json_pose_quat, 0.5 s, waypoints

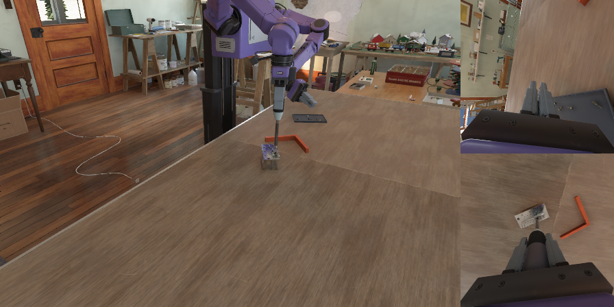R 504 -533 211, 0 0 -100, -36 93 0, 34. L 471 -110 92, 87 -27 -42, -44 -2 -90, 8. Base. Camera 920 -1443 524, -50 74 -45, 83 55 0
{"right": {"position": [0.504, -0.533, 0.211], "rotation": [0.000, -0.182, 0.983, -0.001], "gripper": 0.034}, "left": {"position": [0.471, -0.110, 0.092], "rotation": [0.286, -0.547, 0.639, -0.458], "gripper": 0.008}, "base": [0.000, 0.000, 0.000]}

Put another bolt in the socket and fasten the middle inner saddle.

{"right": {"position": [0.504, -0.533, 0.213], "gripper": 0.001}, "left": {"position": [0.472, -0.097, 0.082], "rotation": [0.331, -0.500, 0.743, -0.297], "gripper": 0.009}}
